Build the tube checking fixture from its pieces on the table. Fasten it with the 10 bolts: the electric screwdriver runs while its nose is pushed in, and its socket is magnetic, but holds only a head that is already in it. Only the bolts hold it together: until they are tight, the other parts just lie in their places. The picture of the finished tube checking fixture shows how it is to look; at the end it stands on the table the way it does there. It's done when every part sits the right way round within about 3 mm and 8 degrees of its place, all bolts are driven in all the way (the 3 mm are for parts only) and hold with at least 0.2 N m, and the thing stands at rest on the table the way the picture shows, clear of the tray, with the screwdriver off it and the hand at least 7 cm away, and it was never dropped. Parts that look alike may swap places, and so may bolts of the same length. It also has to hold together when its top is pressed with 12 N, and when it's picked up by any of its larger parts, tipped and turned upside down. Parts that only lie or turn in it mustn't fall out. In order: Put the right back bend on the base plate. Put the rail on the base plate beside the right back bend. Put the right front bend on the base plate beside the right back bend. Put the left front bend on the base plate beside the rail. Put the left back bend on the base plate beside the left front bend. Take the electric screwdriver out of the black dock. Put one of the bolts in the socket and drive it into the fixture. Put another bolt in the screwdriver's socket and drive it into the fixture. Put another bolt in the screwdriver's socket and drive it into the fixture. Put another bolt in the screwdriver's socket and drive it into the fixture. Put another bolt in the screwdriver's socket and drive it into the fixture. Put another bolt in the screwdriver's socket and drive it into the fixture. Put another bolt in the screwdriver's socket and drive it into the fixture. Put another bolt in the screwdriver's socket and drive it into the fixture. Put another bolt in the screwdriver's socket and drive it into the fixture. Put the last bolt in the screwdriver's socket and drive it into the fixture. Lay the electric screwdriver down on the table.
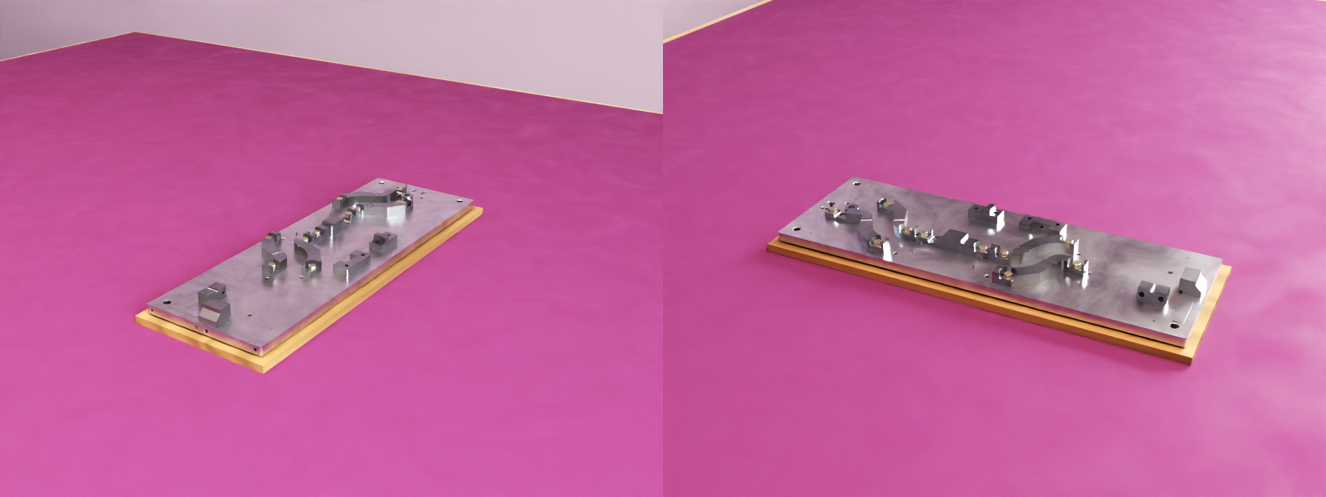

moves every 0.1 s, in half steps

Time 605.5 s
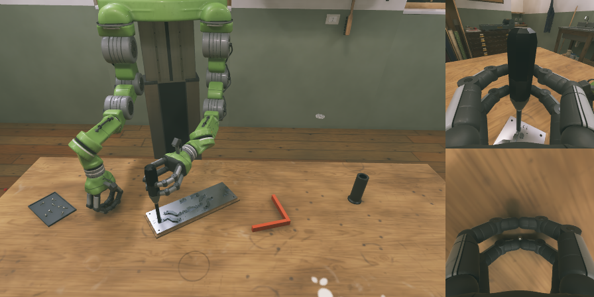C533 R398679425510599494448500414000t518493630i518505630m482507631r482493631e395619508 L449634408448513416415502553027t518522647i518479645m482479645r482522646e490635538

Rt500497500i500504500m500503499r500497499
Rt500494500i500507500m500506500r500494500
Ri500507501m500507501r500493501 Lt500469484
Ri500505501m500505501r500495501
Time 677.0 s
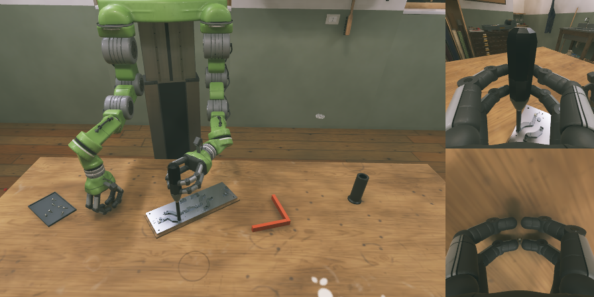C533 R398679425510599495449500414007t518488630i518511630m482511630r482489630e395619507 L465634410448513416415501553027t518522647i518479645m482479645r482522646e493637540

hold
Li501541477
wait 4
Lt500468483r501457474
hold
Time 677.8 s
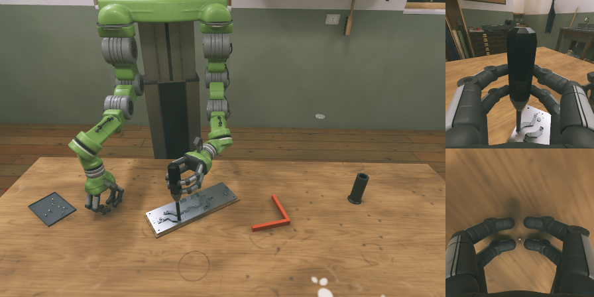C533 R398679425510599495449500414011t518486630i518513631m482513631r482486630e395619507 L465634410448513416415501553027t518522646i518479645m482479645r482522646e493637540

hold
Lt500469484
Li501542476
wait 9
Li501542476m501541477
Li501542476m501541477r501457475
Lr501457475
Lt500469484r501457475
Lr501457475
Lr501457475
Lr501457475
Lm501541478r501457475
Lm501541478
Lm501541478
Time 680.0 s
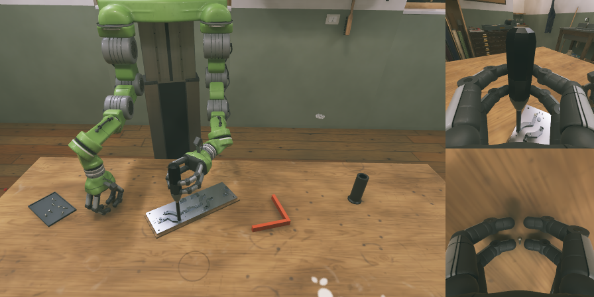C533 R398679425510599495449500414011t518486630i518513631m482513631r482486630e395619507 L465635410448513416415501553027t519521646i518478646m482479645r482521646e493637540

hold
hold
Li501542477
Li501542477
